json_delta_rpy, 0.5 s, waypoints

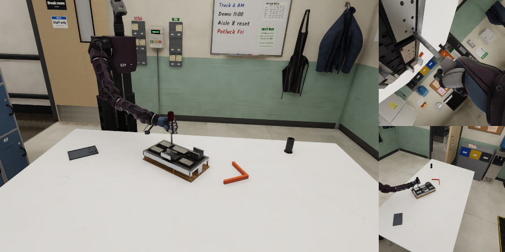R 701 -50 170, 99 -10 -9, 9 98 -15, 0, tips 30 53 86, 17 29 60, 5 27 60, -7 24 57, -18 24 56. Base. Camera 1539 -703 671, -68 61 -41, 66 75 2

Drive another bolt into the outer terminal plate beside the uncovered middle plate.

{"arm": {"position": {"x": -0.1, "y": -0.2, "z": -3.4}, "rotation": {"roll": -0.3, "pitch": -0.1, "yaw": 0.0}, "thumb": {"thumb_x": -1.4, "thumb_y": 2.0, "thumb_z": -1.0}, "index": {"index_x": 1.7, "index_y": 9.0, "index_z": -14.0}, "middle": {"middle_x": -0.3, "middle_y": 10.8, "middle_z": -10.2}, "ring": {"ring_x": -2.0, "ring_y": 11.0, "ring_z": -11.9}, "little": {"little_x": -0.8, "little_y": 10.8, "little_z": -19.0}}, "base": {"forward": 0.0, "left": -0.1, "turn_left": 0.0}}
